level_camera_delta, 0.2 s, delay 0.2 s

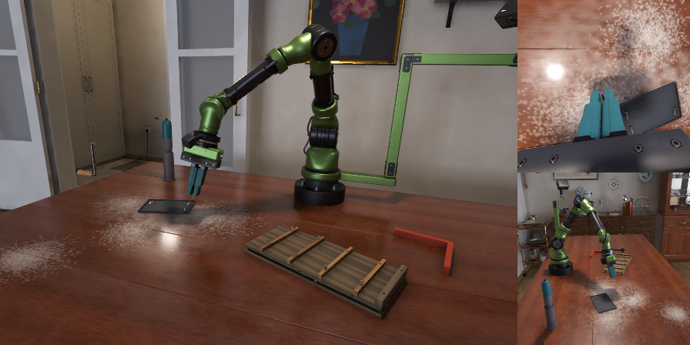R -162 277 780, -23 96 -13, -96 -21 15, 6. Camera 371, 1 27 96, 100 -3 0

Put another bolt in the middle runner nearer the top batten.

R580478456536484494494
